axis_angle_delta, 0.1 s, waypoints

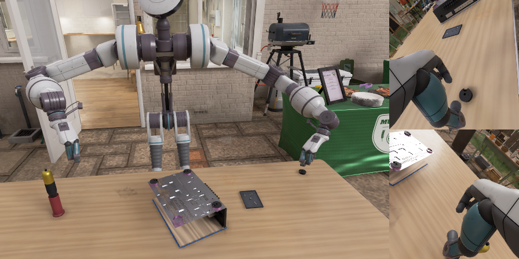R 520 -401 235, -1 0 -100, 90 43 -1, 29, tips 24 24 133, 25 92 135, 9 55 92. L 439 700 58, 1 0 -100, -58 81 0, 29, tips 24 -24 133, 25 -92 135, 9 -55 93. Base. Camera 1485 -25 782, -90 12 -42, 13 99 -1

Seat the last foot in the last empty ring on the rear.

right position: 0.1 0.0 0.0; rotation: 0.38 -0.91 0.15 0.2; gripper: 2.9; thumb: -0.1 -0.1 0.0; index: 0.0 0.0 0.0; middle: 0.0 0.0 0.0
left position: -0.2 -0.6 -0.6; rotation: 0.01 0.04 -1.00 18.0; thumb: -0.1 0.0 0.0; index: 0.0 0.0 0.0; middle: 0.0 0.0 0.0
base: 0.0 0.0 0.0
